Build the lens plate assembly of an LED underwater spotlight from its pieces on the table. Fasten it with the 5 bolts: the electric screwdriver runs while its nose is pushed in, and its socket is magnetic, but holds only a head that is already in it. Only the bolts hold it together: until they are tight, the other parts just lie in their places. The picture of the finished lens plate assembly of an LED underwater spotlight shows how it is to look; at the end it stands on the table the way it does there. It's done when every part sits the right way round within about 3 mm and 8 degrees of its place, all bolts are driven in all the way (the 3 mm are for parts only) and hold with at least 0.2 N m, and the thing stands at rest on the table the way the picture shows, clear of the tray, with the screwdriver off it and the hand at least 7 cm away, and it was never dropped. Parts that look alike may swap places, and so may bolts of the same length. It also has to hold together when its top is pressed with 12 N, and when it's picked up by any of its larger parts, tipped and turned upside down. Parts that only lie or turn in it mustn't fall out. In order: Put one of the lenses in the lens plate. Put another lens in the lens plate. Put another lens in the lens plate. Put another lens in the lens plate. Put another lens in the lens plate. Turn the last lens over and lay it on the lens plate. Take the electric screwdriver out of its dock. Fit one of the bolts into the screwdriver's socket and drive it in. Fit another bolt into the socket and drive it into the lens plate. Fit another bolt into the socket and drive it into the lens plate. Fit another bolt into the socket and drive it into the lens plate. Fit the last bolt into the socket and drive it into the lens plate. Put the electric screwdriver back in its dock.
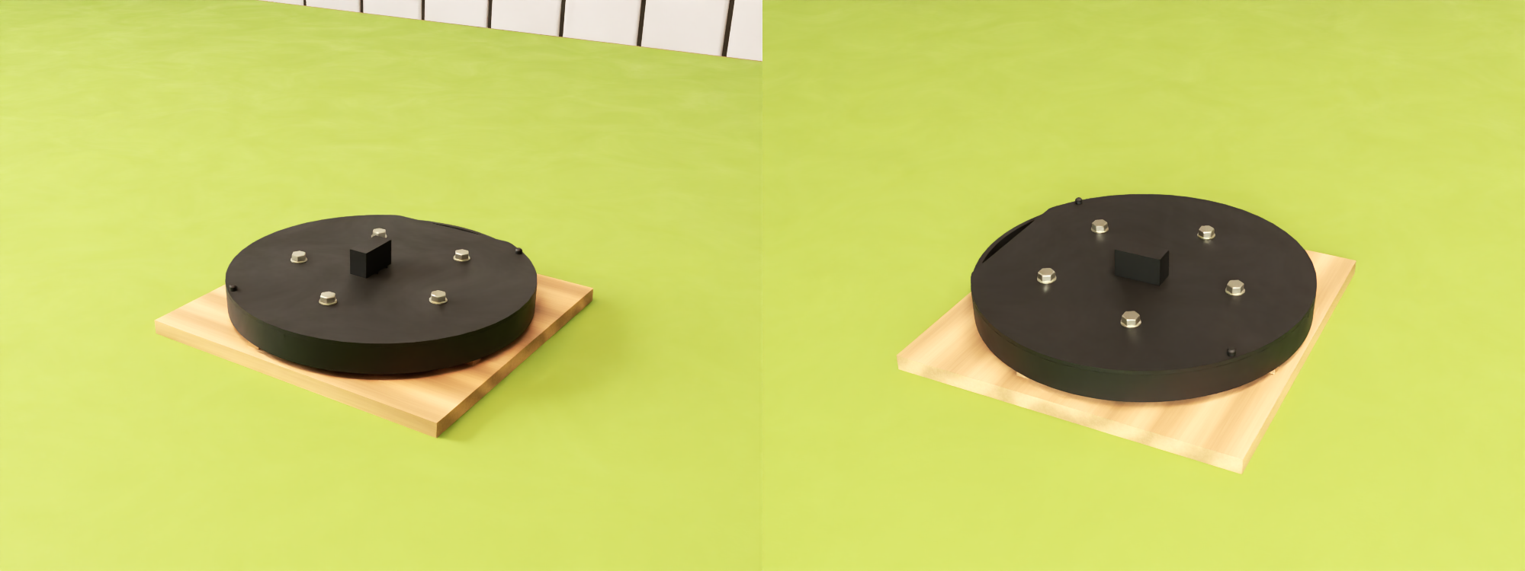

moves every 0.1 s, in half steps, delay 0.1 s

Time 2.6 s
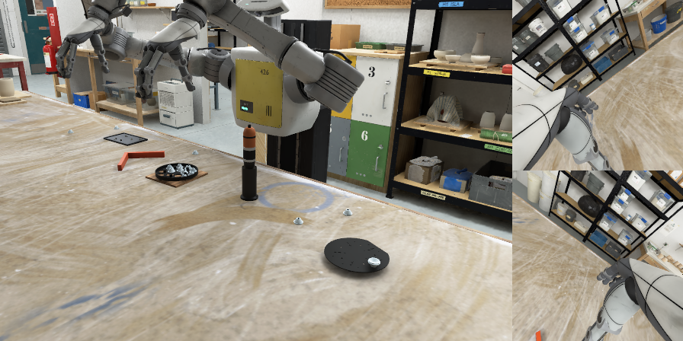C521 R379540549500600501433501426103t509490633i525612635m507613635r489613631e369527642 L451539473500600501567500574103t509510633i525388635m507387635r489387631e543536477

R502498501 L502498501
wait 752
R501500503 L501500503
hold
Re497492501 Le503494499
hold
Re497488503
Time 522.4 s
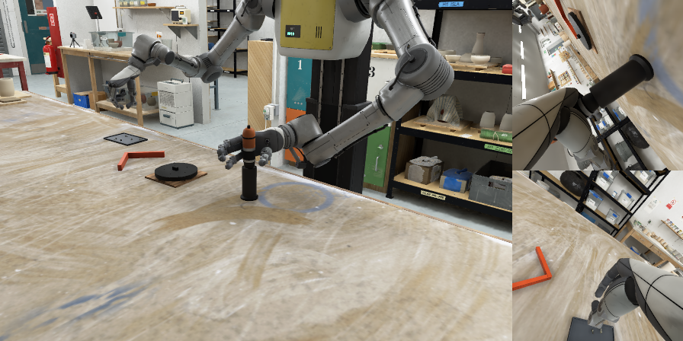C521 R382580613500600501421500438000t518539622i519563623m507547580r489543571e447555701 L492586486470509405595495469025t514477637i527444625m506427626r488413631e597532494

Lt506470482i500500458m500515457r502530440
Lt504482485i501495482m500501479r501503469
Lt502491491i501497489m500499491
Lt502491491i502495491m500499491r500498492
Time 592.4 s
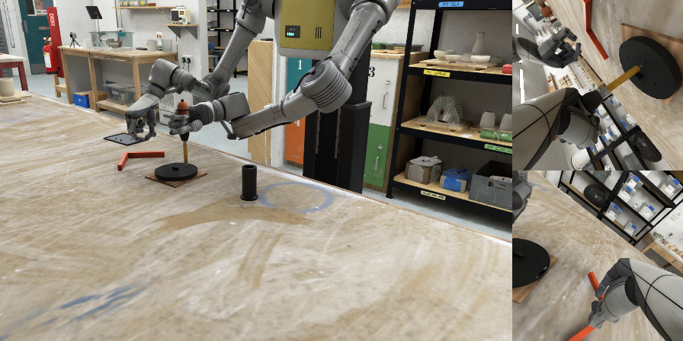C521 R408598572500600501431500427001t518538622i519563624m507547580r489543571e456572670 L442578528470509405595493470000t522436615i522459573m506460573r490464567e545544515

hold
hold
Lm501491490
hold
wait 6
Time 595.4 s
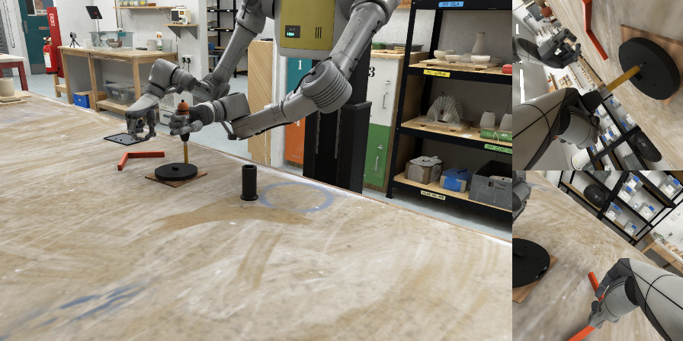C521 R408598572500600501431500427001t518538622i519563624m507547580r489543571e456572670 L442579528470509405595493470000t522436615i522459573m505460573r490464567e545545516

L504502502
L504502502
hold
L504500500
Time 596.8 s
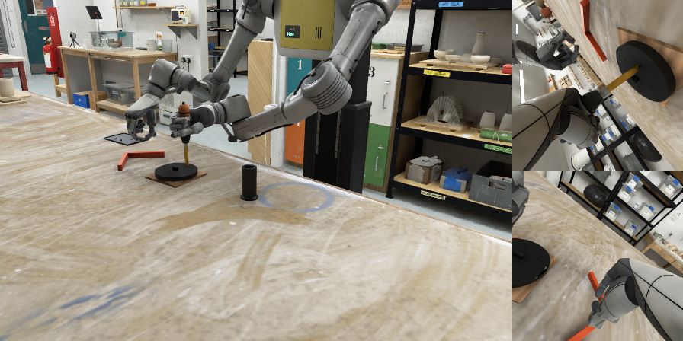C521 R408598572500600501431500427001t518538622i519563624m507547580r489543571e456572670 L443580528470509405595493470000t522436615i522459573m506460573r490464567e545545516

hold
hold
hold
hold
L502498501
hold
L504498502
L504498502
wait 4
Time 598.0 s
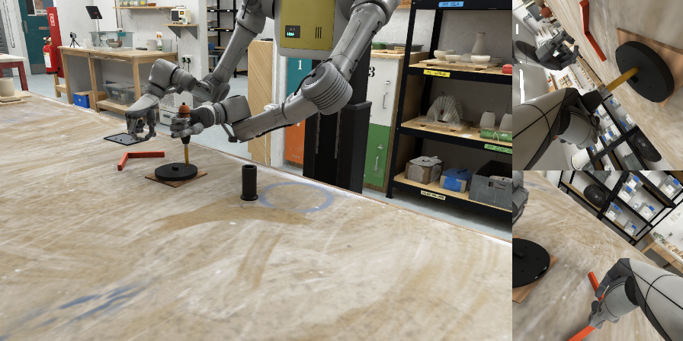C521 R408598572500600501431500427001t518538622i519563624m507547580r489543571e456572670 L443581528470509405595493470000t522436615i522459573m505460573r490464567e545546516

hold
Li501492486r500491493
Lm499491490
hold
L502500501r499491493
L502504501m500491490
L504506502
L504508502
L504510502
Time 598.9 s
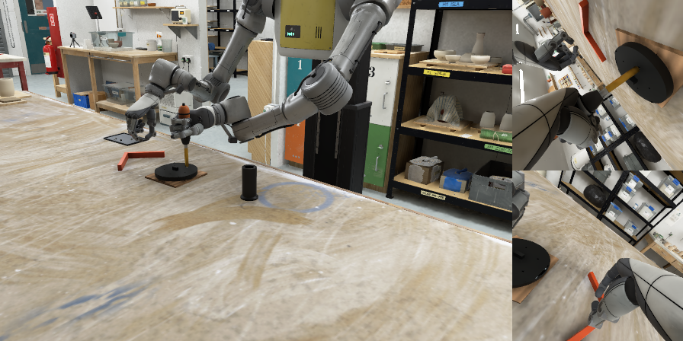C521 R408598572500600501431500427001t518538622i519563624m507547580r489543571e456572670 L443581528470509405595493470000t522436615i522459573m505460573r490464567e545546517

hold
L504508502
L504508502
L504508502
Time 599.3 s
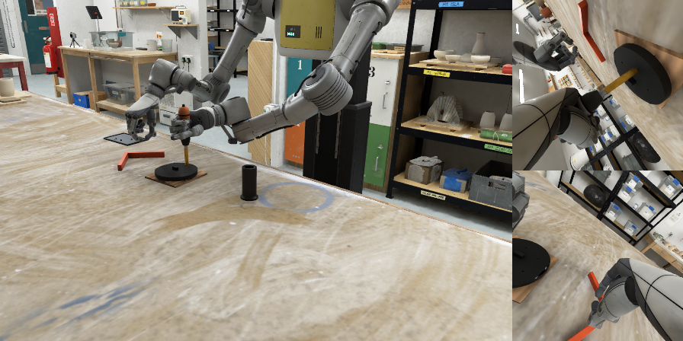C521 R408598572500600501431500427001t518538622i519563624m507547580r489543571e456572669 L443582528470510405595493470000t522436615i522459573m505460573r490464567e545546517

L504508502m501491490
L504510502
hold
hold
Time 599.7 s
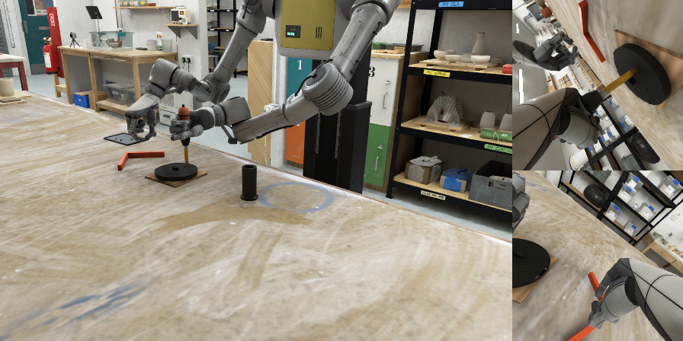C521 R408598572500600501431500427001t518538622i519563624m507547580r489543571e456572669 L443582528470510405595493470000t522436615i522459573m506460573r490464567e545546517

hold
L503510503
hold
L505510504r499491492
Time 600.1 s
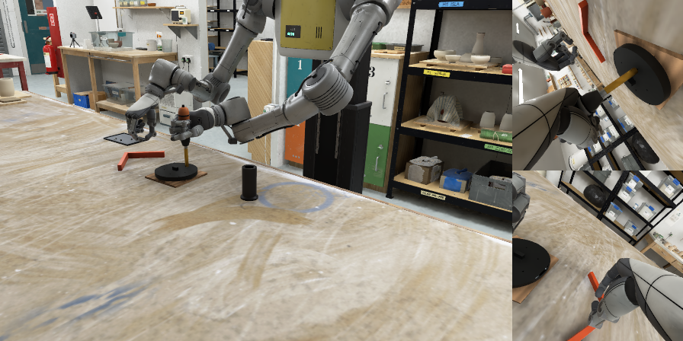C521 R408598572500600501431500427001t518538622i519563624m507547580r489543571e456572669 L443583528470511405595493470000t522436615i522459573m506460573r490464567e545546517

hold
L505510504
hold
hold
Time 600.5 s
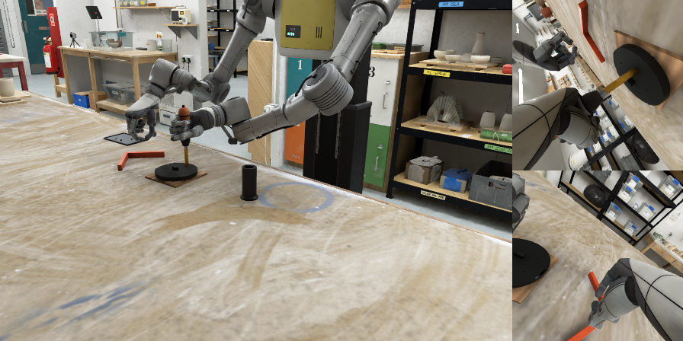C521 R408598572500600501431500427001t518538622i519563624m507547580r489543571e456572669 L443583528470511405595493470000t522436615i522459573m506460573r490464567e546546517

hold
hold
hold
hold
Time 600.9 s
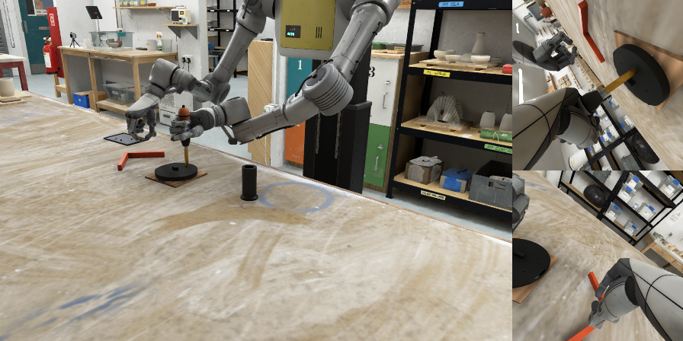C521 R408598572500600501431500427001t518538622i519563624m507547580r489543571e456572669 L443583528470511405595493470000t522436615i522459573m506460573r490464567e546546517

hold
hold
hold
hold
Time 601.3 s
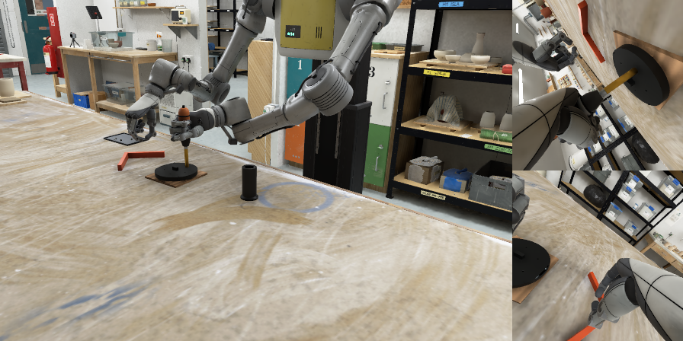C521 R408597572500600501431500427001t518538622i519563624m507547580r489543571e456572669 L443583528470510405595493470000t522436615i522459573m506460573r490464567e545547517

hold
Lm500491490
hold
hold
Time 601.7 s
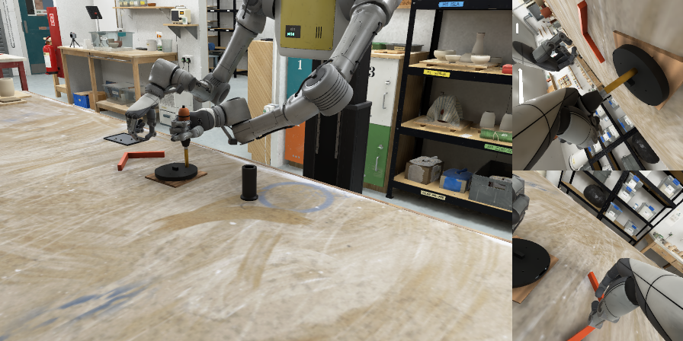C521 R408597572500600501431500427001t518538622i519563624m507547580r489543571e456572669 L443583528470510405595493470000t522436615i522459573m506460572r490464567e545547517

Lr500490493
hold
hold
hold
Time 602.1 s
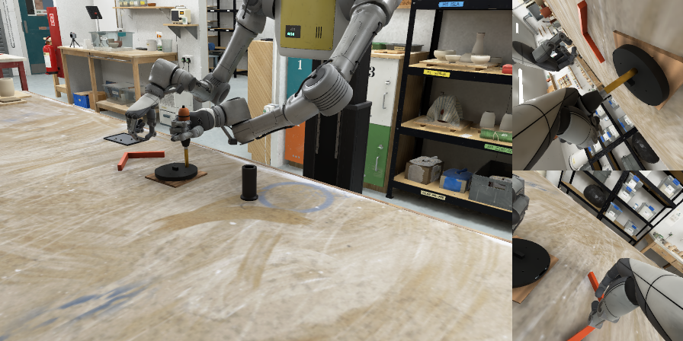C521 R408597572500600501431500427001t518538622i519563624m507547580r489543571e456572669 L443583528470510405595493470000t522436615i522459573m506460573r490464567e545547517

hold
Lr499491493
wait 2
L503504503
L503500503
L502498501500500500500e494494500
L503498497504500500500
L500504489514500497500
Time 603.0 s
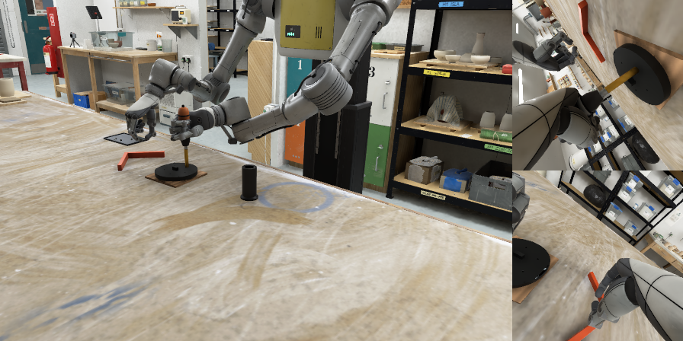C521 R408598572500600501431500427001t518538622i519563624m507547580r489543571e456572669 L442582528470511405595493469000t522436615i522459573m506460573r490464567e545545516

L498512480523500492500
L496516474528500490500
L496520472532500490500
L496522472532500490500
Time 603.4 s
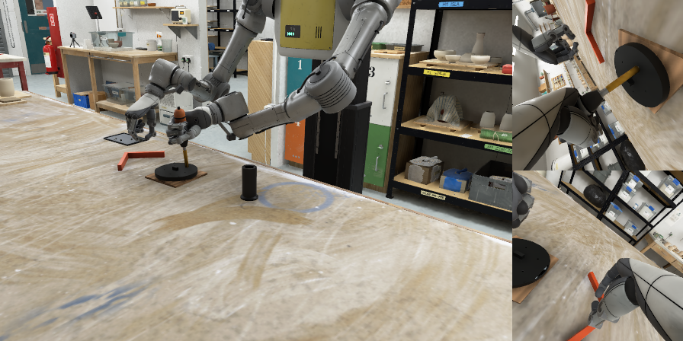C521 R408598572500600501431500427001t518538622i519563624m507547580r489543571e456572670 L441586523472531409595493469000t522436615i522459573m506460573r490464567e548544513

L496522472532500490500e508486482
L497520477532500492500r499490494
L497518481529502493500
L498504488519502495500
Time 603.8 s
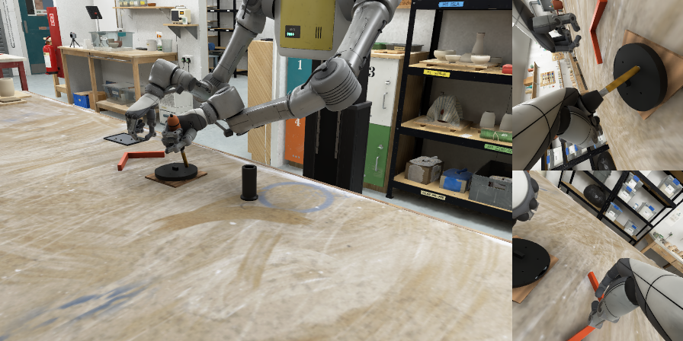C521 R408598572500600501431500427001t518538622i519563624m507547580r489543571e456572670 L440591518475551418594494468000t522436615i522459573m506460573r490463567e550541509

L502490496r499491493
L501472503500500500500i501492487
L503460503493500501500
L504448510488500504500e488482493
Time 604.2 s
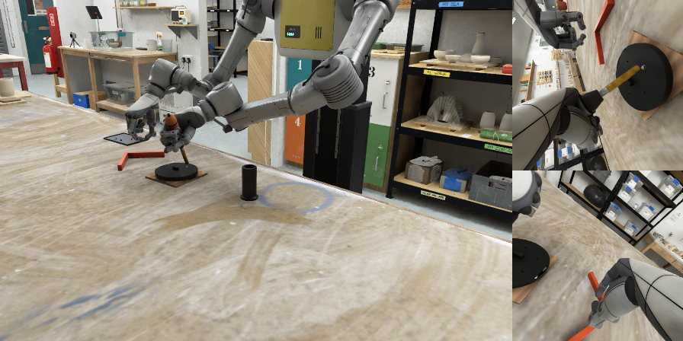C521 R408597572500600501431500427001t518538622i519563624m507547580r489543571e456572670 L439587518475552419594494467000t522436615i522459573m506460573r490463567e550539508

L509442515481500505500
L510438522475500507500
L510440524475500509500
L510448524475500509500e480492507
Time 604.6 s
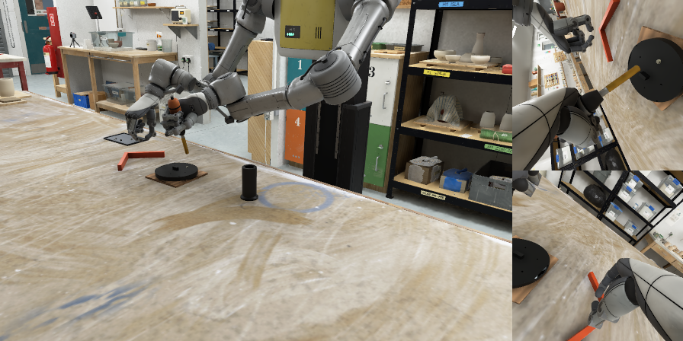C521 R408598572500600501431500427001t518538622i519563624m507547580r489543571e456572670 L441575521472538412594494467000t522436615i522459573m506460573r490463567e548537507

L509456521477498508500
L506468518482498506500r499491493
L504478512488500504500
L504488506
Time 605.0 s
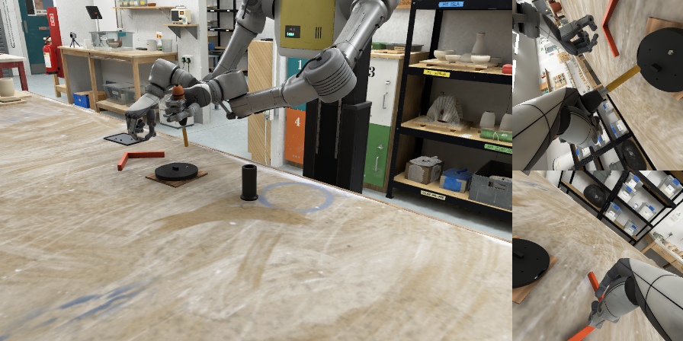C521 R408598572500600501431500427001t518538622i519563624m507547580r489543571e456572670 L441568525471524407595493469000t522436615i522459573m506460573r490463567e545536508

L504494502r499491492
Lm500491491
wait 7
Lr499491493
hold
Li500492486
hold
hold
hold
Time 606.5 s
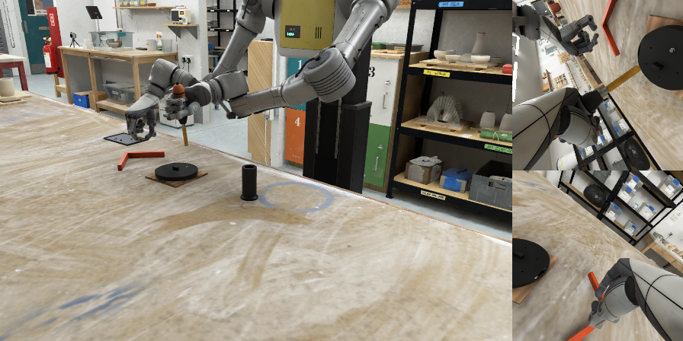C521 R408598572500600501431500427001t518538622i519563624m507547580r489543571e456572670 L441567525471523407595493469000t522436615i522459573m506460573r490464567e545536508

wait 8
Lm501491490
hold
hold
Li501492487
hold
hold
hold
hold
Lm500491490
hold
hold
hold
hold
hold
Lm500491491
hold
hold
hold
Lr500491492
hold
hold
hold
Lm499491490r499491493
hold
Li501492486
hold
hold
hold
Lm500491490
hold
hold
Lm501491491
hold
Lr499491493
hold
hold
hold
hold
hold
hold
Lm500491490
hold
Li500492487
hold
hold
hold
hold
R499498502500502500500t500501500i500498500 L502490501
R495498507500506500500t500504499i500495498m500500498r500500498 L500482500499500502500
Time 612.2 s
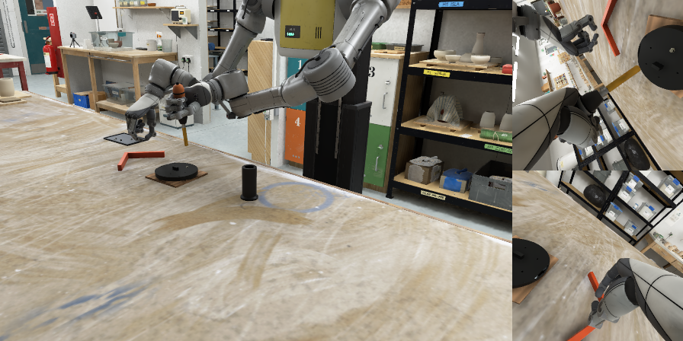C521 R408598572500600501431500427001t518538622i519563624m507547580r489543571e456572670 L441567525471523407595493469000t522436615i521459573m506460573r490463567e545536508

R490498513501512498500t500508498i501492497m500500496r500500497 L495468496497500501500m499491491
R483500519503516497500t500500501i500501501m500500501r500500501 L492456494497500501500r498491493e486474492
R477502525503522497500r500500502 L487442495495502502500
R472502531503528497500t499496501m500500502 L483432495495502502500
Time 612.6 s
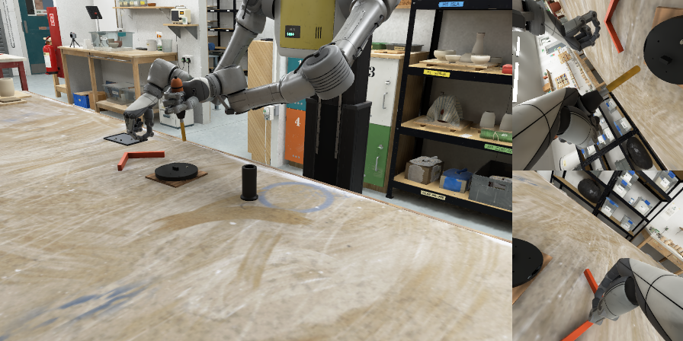C521 R405598575502600502425503434000t518542622i519560623m507547578r489543570e457572669 L440560524470520407595493469000t522436615i521459573m505460573r489463567e543531507

R469502539503532497500m500500501 L483426493495502502500
R463502541503534497500 L483424493492502503500m501491490e481458488
R463504543503536497500 L484428496492502503500r500491493
R462506545503536497500 L486436498495502502500i501492486
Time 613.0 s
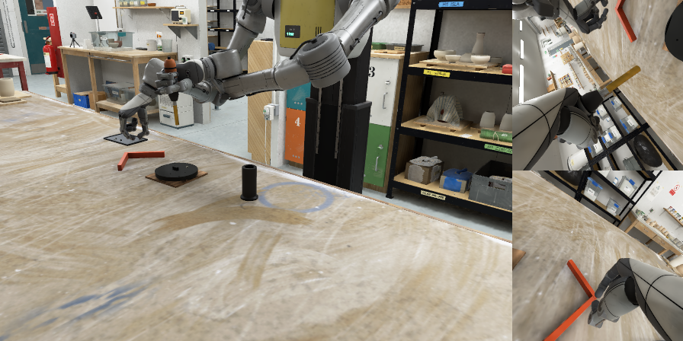C521 R397599583505600503412506453000t518539622i519563624m507547580r489543572e458573668 L435545522469514406594493467000t522436615i521459573m506460573r489463567e539523504

R465506546503536499500 L488446497497502501500
R467506547503536499500 L489450495497502503500e487468495
R469504543503536499500 L492458494497500503500
R469504543504538500500 L493464495497500501500r499491492
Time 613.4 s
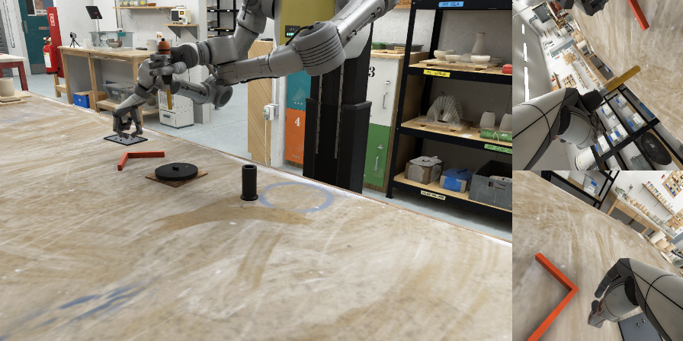C521 R389601593508600502403508478000t518539622i519563624m507547580r489543572e459574667 L432534522467511406594494466000t522436615i522459573m506460573r490463567e537517503

R468502545504538502500 L497474497
R470502546502536501500 L499478497499502502500
R472502547502536501500 L502484501
R474504547503538503500e492498492 L504492502500500500500
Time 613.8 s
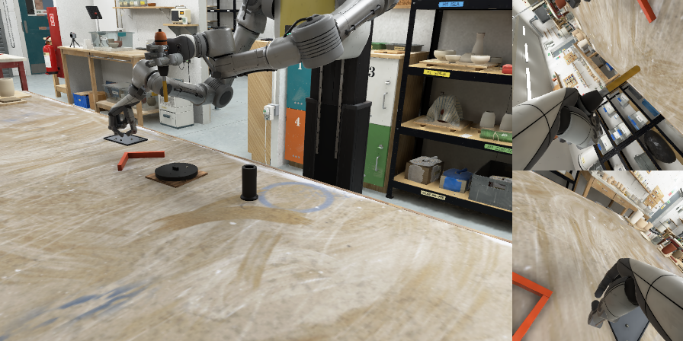C521 R382602602509600501401509505000t518539622i519563624m507547580r489543572e460574665 L431530521467509406594494466000t522436615i522459573m506460572r490464566e536515503

R474502547503538503500
R475502548503536503500
R477500549503536503500 Lr499491493
R481498551503536503500 Lm500491491
